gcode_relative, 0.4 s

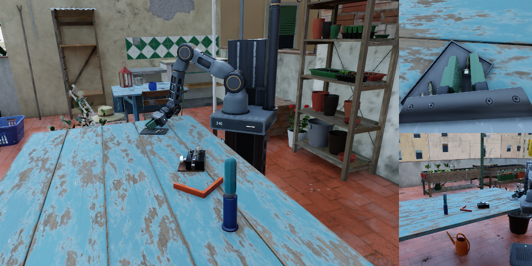R 247 -463 788, 77 -45 -45, -50 -86 0, 18. Base. Camera 1533 494 1277, -85 -42 -32, -43 90 -3

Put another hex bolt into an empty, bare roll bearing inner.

G91 G1 X-0.1 Y-0.3 Z-2.1
